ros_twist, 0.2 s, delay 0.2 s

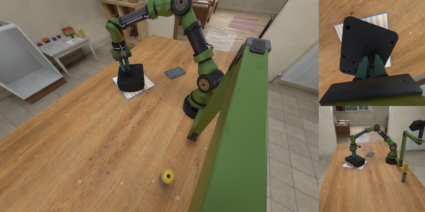R 491 29 134, 0 0 -100, 41 91 0, 21. Camera 16 436 537, 29 -51 -81, -87 -49 0

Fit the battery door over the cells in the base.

twist: {linear: {x: 0.000, y: 0.002, z: -0.050}, angular: {x: 0.00, y: 0.00, z: 0.00}}
gripper: {position: 0.021}
